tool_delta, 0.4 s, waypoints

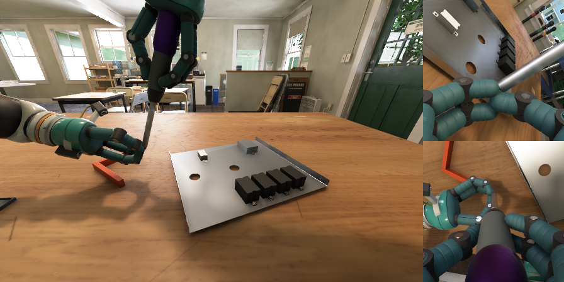R -91 2 280, -34 94 -8, 93 32 -14, 19, tips 0 -19 145, 12 19 147, -12 17 146. L -136 147 273, 94 34 9, 32 -74 -59, 0, tips 0 5 129, 12 -4 130, -12 -3 130. Base. Head 0 24. Camera 234, 0 41 91, 100 0 0

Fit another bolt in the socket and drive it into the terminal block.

R500500500500500500485t500530483i500474489m500475489 L498497500t500498499i500501500m500501500 E500500
